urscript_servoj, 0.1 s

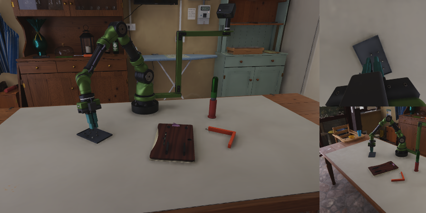R joints 53 28 5 110 4 49 -109, 302 -269 54, 19 13 -97, 58 -82 1, 10. Camera 1257 -93 507, -92 14 -36, 15 99 0
servoj([0.9240, 0.4822, 0.0895, 1.9268, 0.0696, 0.8475, -1.8963])
rq_move(227)

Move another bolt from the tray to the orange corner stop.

servoj([0.9381, 0.5117, 0.0399, 1.9199, 0.1161, 0.8443, -1.9947])
